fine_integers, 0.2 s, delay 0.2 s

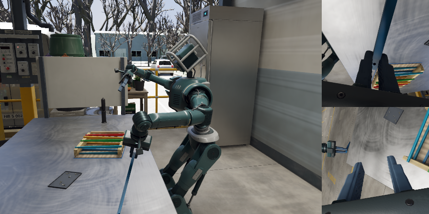R 469 -58 1164, 35 77 -53, 45 -64 -63, 38. L 443 529 955, 11 -49 -86, 95 -20 24, 11. Base. Camera 520 1476 1387, -20 -95 -22, -98 20 1
46871,-5835,116408,-21830,-3367,-6753,3777,44302,52905,95515,21022,16081,-2962,1065,0,0,0

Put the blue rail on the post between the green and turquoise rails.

47498,-4218,115480,-21803,-3455,-6698,3777,46448,45499,99273,18279,15724,-5466,30,0,1,0
